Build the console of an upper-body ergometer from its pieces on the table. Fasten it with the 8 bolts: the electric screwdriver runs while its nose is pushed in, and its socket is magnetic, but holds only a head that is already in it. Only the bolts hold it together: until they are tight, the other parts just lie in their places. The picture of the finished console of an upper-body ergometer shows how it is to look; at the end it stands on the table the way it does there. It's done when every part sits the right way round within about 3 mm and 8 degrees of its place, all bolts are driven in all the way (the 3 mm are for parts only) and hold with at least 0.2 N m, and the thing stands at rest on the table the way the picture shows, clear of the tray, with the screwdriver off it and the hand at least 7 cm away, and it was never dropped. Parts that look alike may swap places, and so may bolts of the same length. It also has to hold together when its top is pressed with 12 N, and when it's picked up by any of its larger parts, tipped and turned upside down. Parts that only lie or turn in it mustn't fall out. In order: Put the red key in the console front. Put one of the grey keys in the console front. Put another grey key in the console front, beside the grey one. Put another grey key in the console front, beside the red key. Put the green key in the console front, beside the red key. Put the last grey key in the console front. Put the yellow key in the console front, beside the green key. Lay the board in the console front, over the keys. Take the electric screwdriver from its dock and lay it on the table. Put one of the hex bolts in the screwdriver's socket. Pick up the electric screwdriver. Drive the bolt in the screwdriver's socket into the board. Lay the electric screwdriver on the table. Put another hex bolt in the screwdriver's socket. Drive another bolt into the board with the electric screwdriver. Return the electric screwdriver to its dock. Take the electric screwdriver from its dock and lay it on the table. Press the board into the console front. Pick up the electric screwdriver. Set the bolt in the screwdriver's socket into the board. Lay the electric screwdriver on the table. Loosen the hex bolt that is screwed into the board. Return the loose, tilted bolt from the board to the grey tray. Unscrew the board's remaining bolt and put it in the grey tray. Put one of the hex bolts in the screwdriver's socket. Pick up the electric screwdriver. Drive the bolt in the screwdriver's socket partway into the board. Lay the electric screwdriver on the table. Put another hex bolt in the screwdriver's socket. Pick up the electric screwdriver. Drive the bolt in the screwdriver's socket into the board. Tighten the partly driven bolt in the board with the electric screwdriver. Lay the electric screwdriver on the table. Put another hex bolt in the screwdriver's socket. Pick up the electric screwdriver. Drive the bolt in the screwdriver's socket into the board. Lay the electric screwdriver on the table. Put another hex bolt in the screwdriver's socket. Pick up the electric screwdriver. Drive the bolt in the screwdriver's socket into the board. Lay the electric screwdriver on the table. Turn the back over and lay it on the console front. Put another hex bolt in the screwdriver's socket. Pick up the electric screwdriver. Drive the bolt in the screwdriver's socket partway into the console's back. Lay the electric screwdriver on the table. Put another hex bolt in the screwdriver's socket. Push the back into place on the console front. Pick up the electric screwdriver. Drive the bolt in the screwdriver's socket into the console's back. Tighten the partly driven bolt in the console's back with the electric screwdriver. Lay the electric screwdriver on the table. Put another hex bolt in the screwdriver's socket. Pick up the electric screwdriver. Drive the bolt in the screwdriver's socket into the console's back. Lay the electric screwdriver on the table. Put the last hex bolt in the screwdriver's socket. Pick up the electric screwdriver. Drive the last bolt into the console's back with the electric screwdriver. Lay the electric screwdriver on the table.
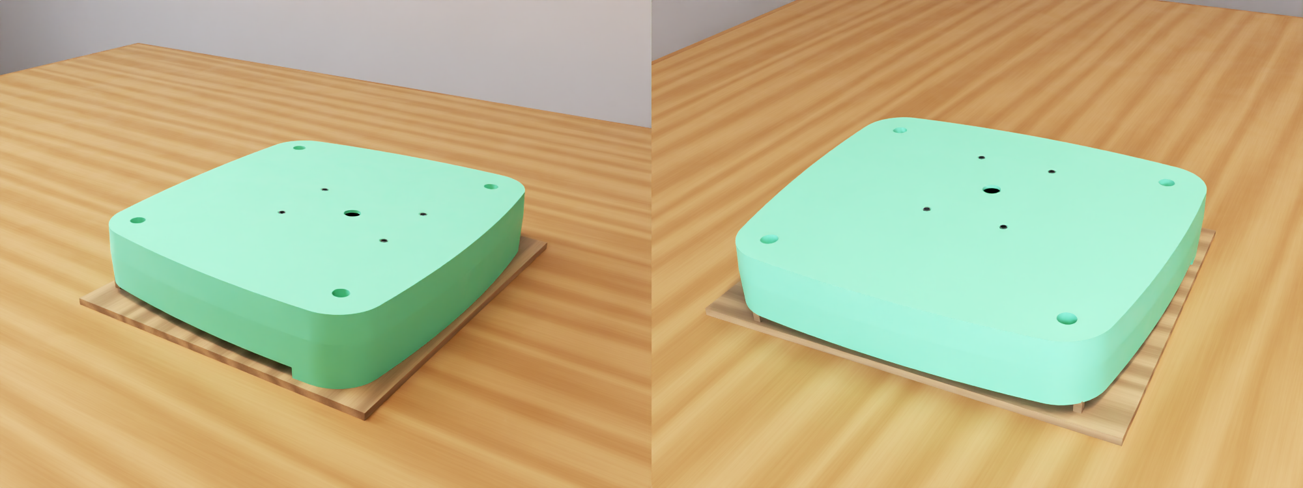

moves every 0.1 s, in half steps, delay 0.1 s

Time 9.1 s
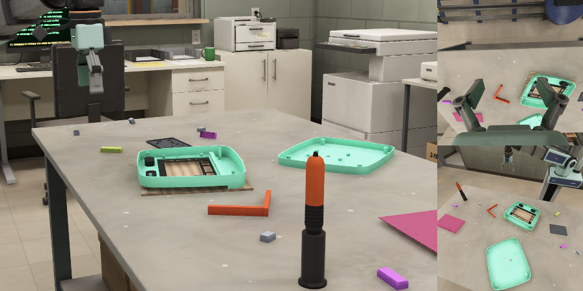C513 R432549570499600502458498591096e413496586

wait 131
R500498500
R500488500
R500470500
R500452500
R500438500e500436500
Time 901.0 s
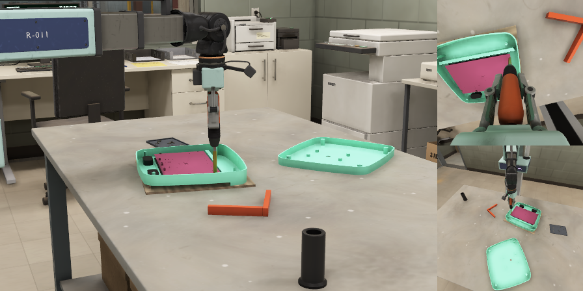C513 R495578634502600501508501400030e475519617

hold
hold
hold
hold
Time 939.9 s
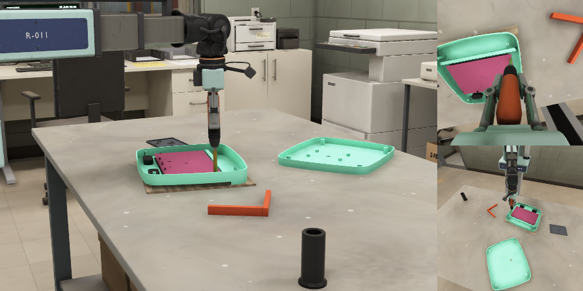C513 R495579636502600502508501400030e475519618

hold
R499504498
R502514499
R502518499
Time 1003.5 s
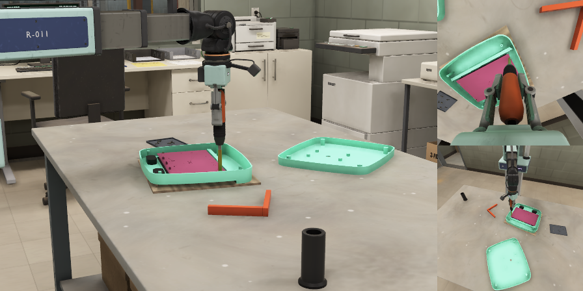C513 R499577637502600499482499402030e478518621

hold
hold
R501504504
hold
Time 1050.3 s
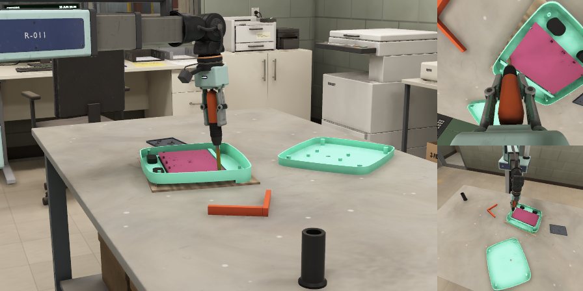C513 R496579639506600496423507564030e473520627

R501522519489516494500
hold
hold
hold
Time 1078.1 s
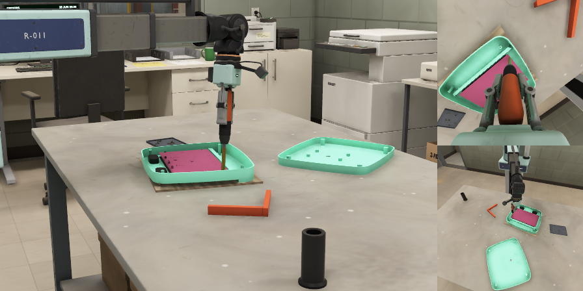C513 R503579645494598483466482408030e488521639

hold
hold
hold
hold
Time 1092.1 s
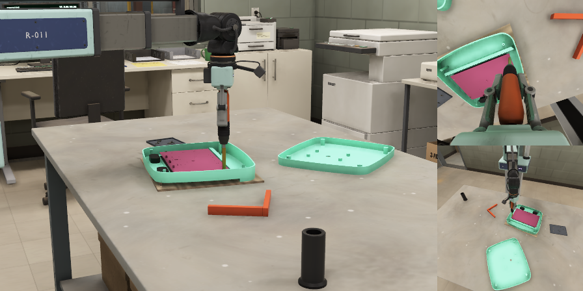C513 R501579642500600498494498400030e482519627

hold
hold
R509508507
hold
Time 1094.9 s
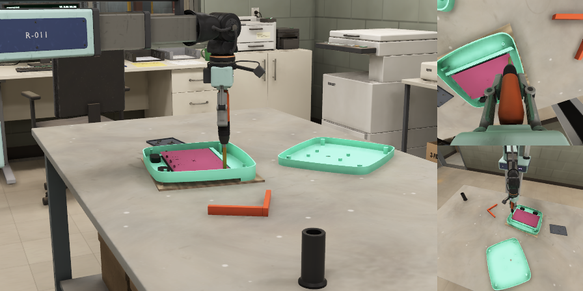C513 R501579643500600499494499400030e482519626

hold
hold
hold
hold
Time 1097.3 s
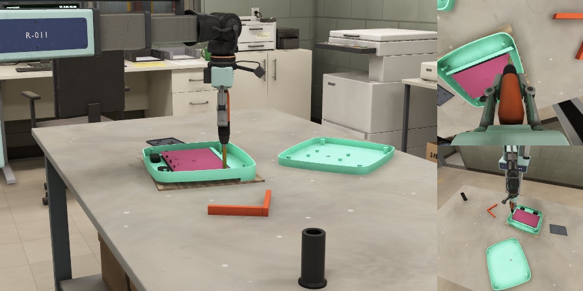C513 R501579643500600501494501400029e482519626

hold
hold
hold
hold
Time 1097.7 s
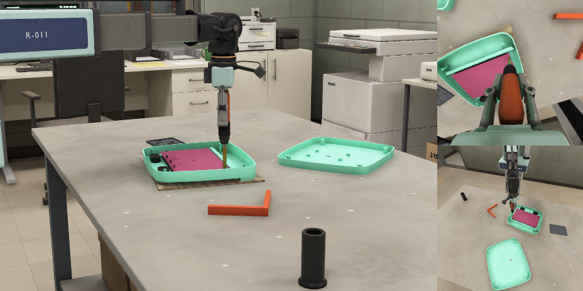C513 R501579643500600501494501400030e482519626

hold
hold
hold
hold
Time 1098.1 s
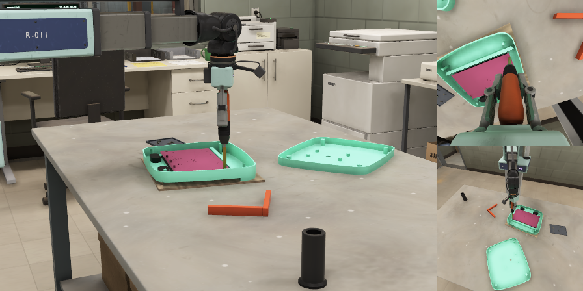C513 R501579643500600500494500400029e482519626

R507508502
hold
hold
hold
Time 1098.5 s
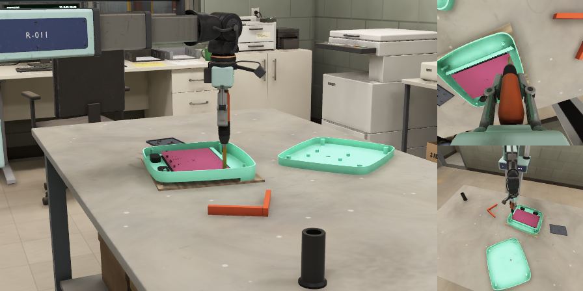C513 R501579643500600500494500400030e482519626

hold
hold
hold
hold
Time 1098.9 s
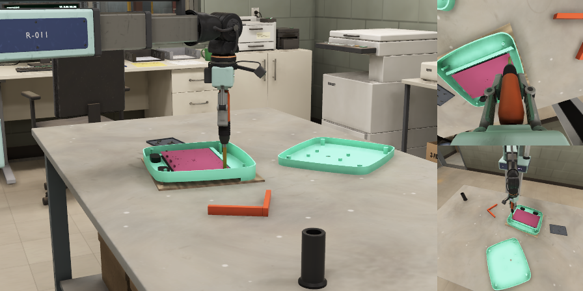C513 R501579643499600500494500400030e482519626

hold
hold
hold
hold
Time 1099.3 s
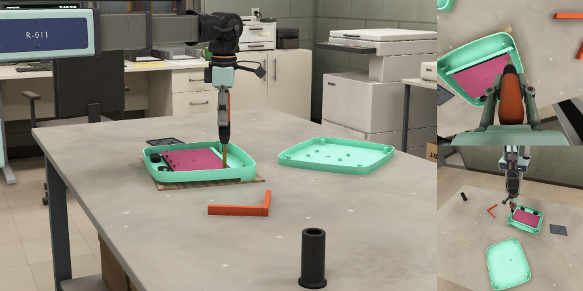C513 R501579643500600500494500400030e483519626

hold
hold
hold
hold
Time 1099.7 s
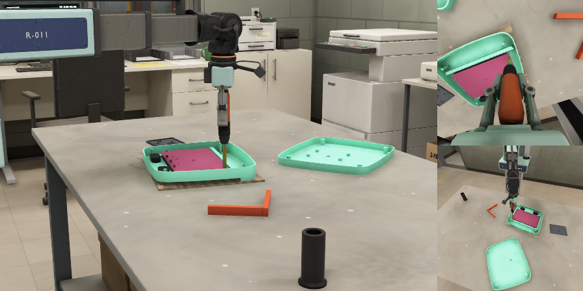C513 R501579643499600500494500400030e482519626

hold
R506510500
R506508500
hold
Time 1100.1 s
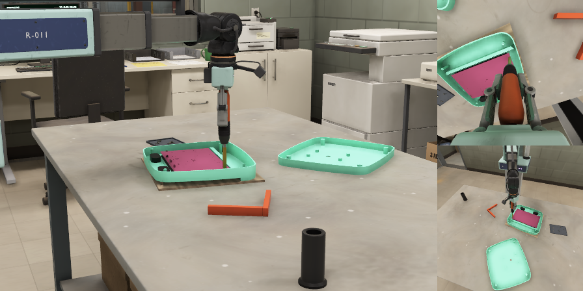C513 R501579643499600500494500400030e482519626

hold
hold
hold
R506510500
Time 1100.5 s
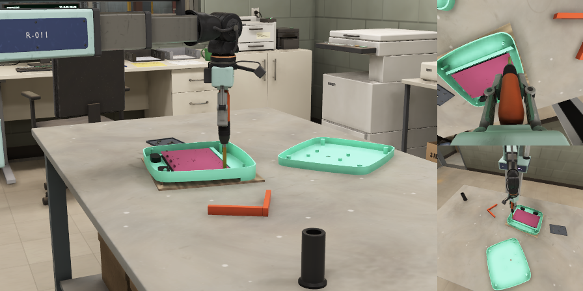C513 R501579643500600500494500400030e482519626

R506508500
R507508502
hold
hold
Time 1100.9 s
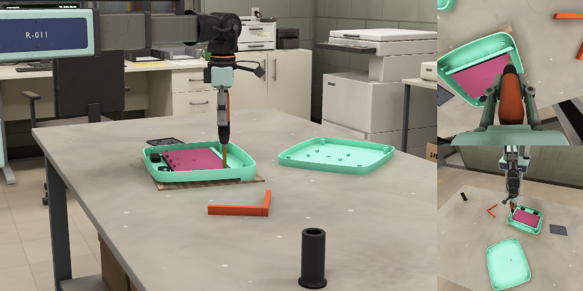C513 R501579643500600500494500400029e482519626

hold
hold
hold
hold
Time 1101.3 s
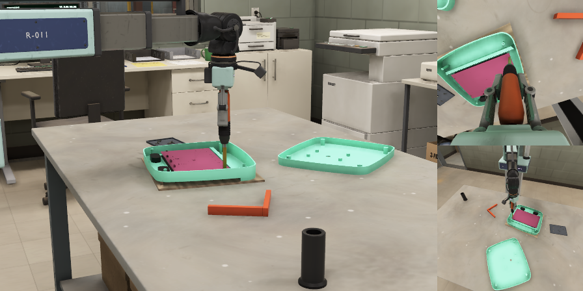C513 R501579643499600501494501400030e483519626

hold
hold
hold
hold
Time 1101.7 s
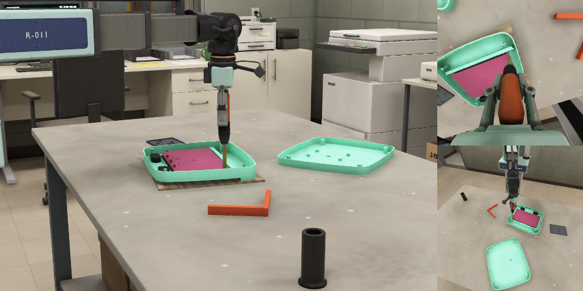C513 R501579643500600500494500400029e482519626

hold
R506510500
hold
R507508502
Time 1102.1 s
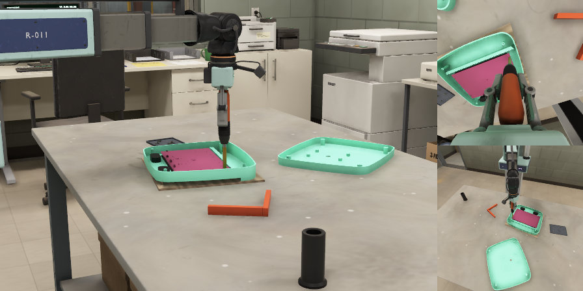C513 R501579643500600501494501400029e482519626

hold
hold
R504510500
hold
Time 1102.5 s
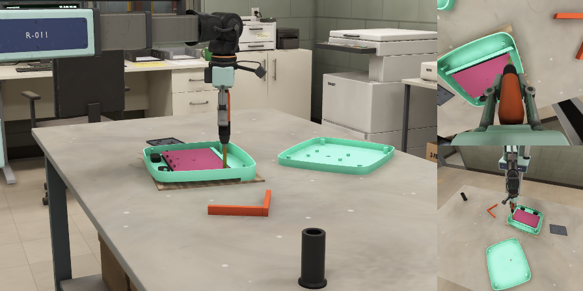C513 R501579643499600500494500400029e483519626

R506508500
hold
hold
R506510500
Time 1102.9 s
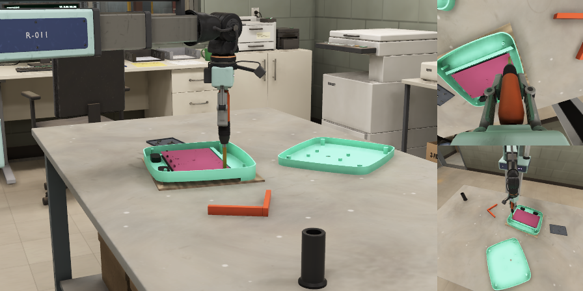C513 R501579643500600501494500400029e482519626

R506508500
R504510500499506498500
R504514500497520499500
R505518502496534500500
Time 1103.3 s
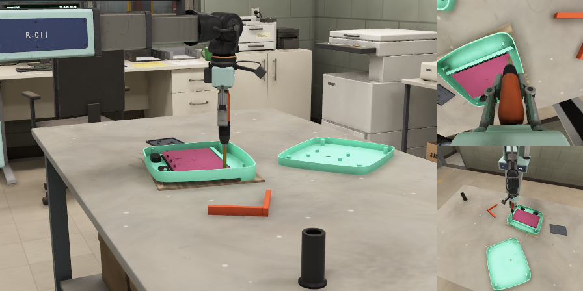C513 R502579643499600501492500400029e483519626

R506518500496544501500
R506520500495546504500
R508520499495548504500
R506522498495548504500
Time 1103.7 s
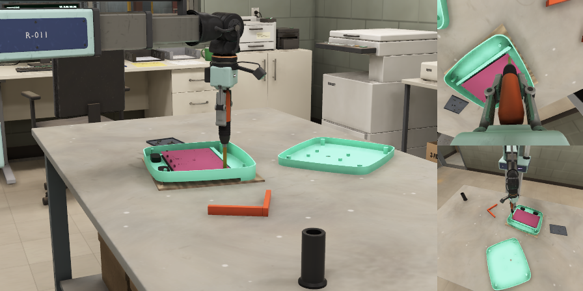C513 R502579643498600501472500404030e483519626

R506522498495548504500
R506522498493546505500
R506522498492546507500
R507522495492546507500
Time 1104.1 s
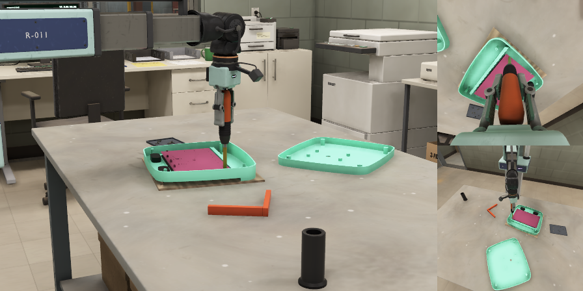C513 R502579643497600501444499417030e484519626

R507522495492548507500
R507522495491548510500
R507522497489546511500
R506522493493546509500
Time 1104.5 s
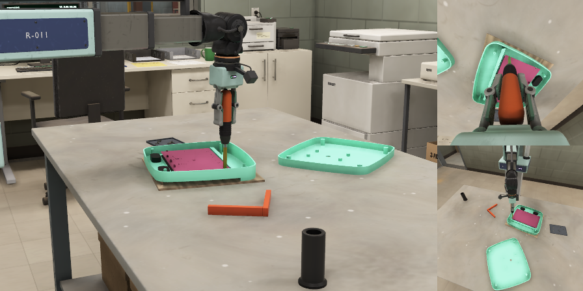C513 R503579642495600503423498436030e485519625

R506522493491546510500
R508522493491546510500
R508522493491546510500
R508522493492548512500
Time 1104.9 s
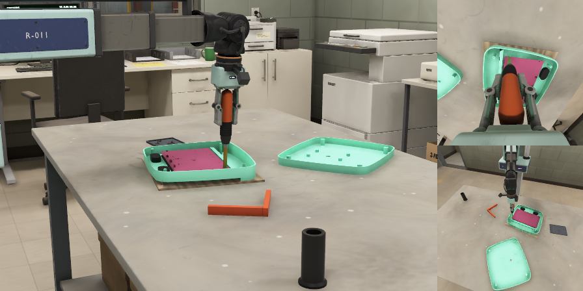C513 R503579642493600504410496456030e486520625

R508522493492548512500
R508522493492546512500
R510522494492546512500
R510522494492546512500
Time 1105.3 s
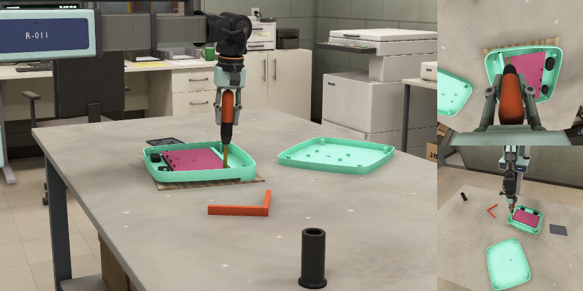C513 R504579641492599506402493483029e488520623

R510524494492546512500
R510524494491546510500
R510522494491546510500
R511522496490546508500
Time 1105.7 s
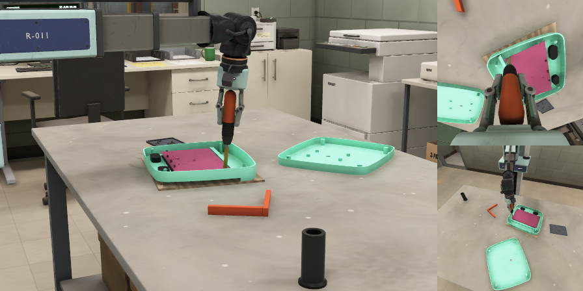C513 R505579640489599508402488513030e490520622

R512522493492546507500
R513522495494546507500
R514522497491546506500
R515522494493548503500
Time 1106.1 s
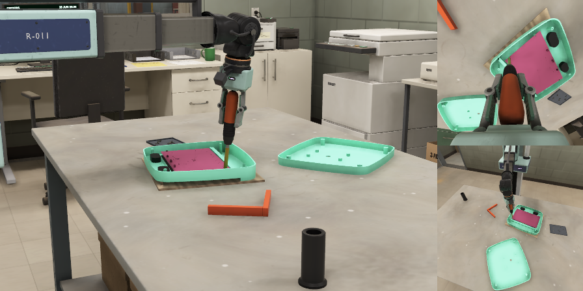C513 R506579639486599510410483539030e492520621

R515522494493548503500
R518522497493534503500
R517522500496508500500
R516522502497482497500
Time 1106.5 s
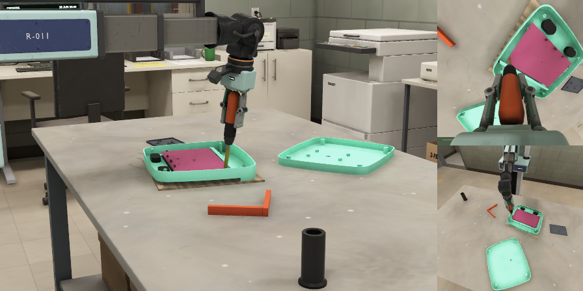C513 R506579639484598511422480560030e494521620

R513522506498468494500
R513522506497462493500
R511524506497462493500
R510522503501468491500
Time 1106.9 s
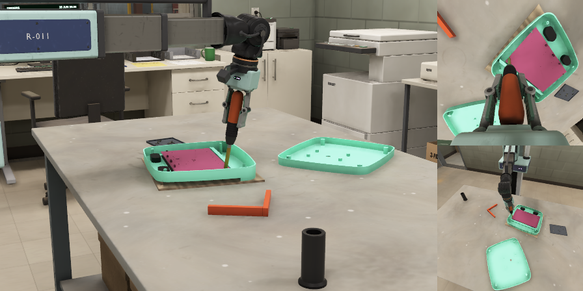C513 R508579640480598507413479545030e498521624

R510522505497480493500
R511522500
hold
hold
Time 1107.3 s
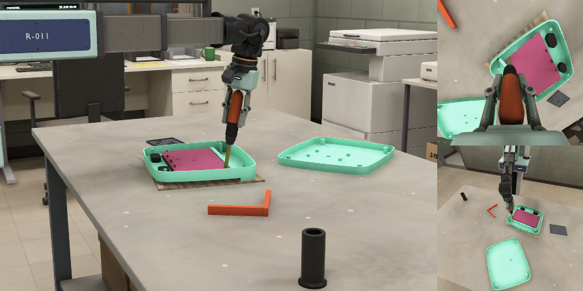C513 R508579641480598505408479534029e498521625

R508524499
R508524499499500492500
hold
hold
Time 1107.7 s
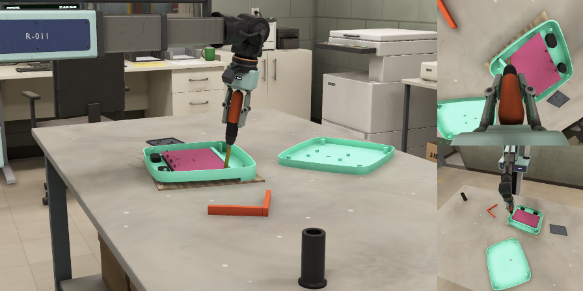C513 R508579641480598505408479534030e498521625

R508522499
hold
hold
R511524500
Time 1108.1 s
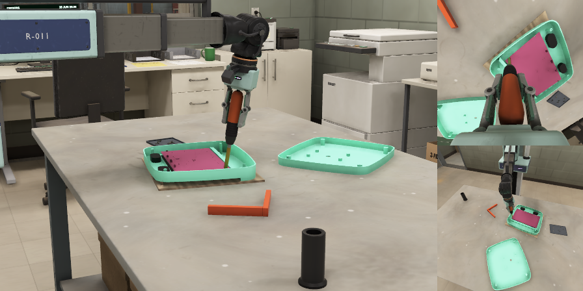C513 R508579641480598505408480534030e498521625

hold
hold
hold
hold
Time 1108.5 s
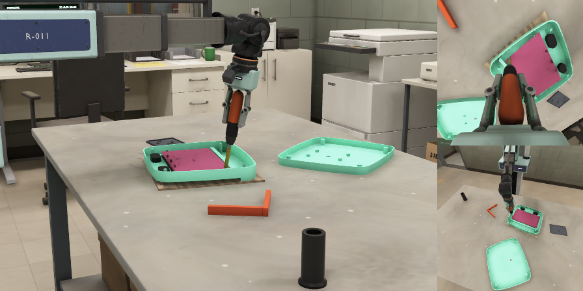C513 R508579641480598505408479534030e498521625

R508524499
hold
hold
hold
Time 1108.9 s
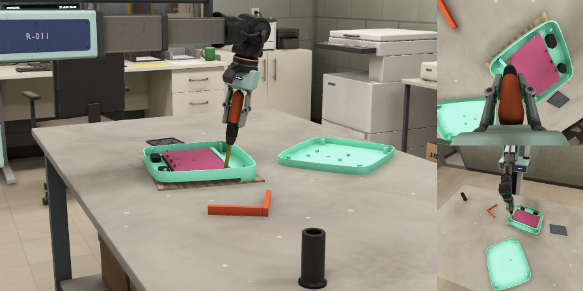C513 R508579641480598505408480534030e499521625

hold
hold
hold
hold
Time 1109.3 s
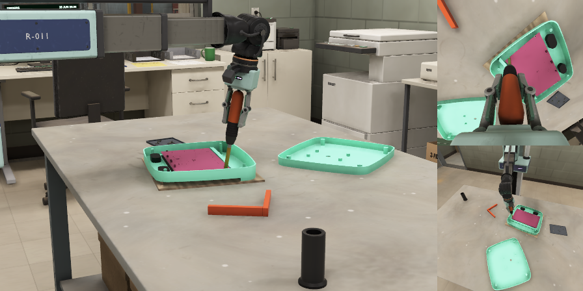C513 R508579641480598505408480534030e498521625

hold
hold
hold
hold
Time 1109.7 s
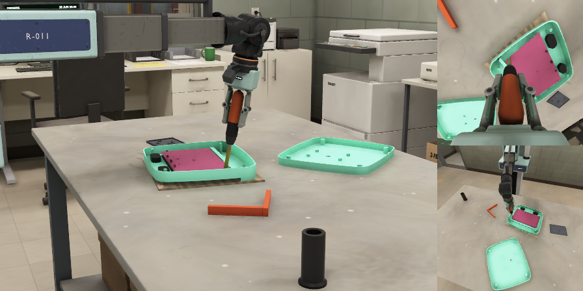C513 R508579641480598505408479534030e498521625

hold
R511524500
hold
hold
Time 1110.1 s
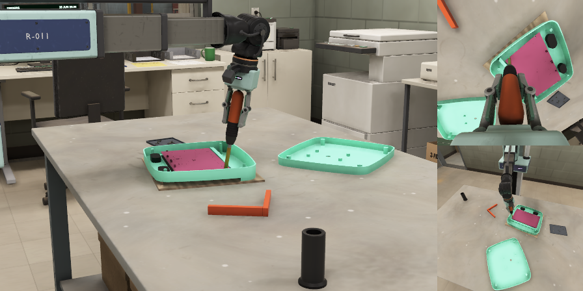C513 R508579641480598505408480534029e498521625

hold
hold
hold
hold
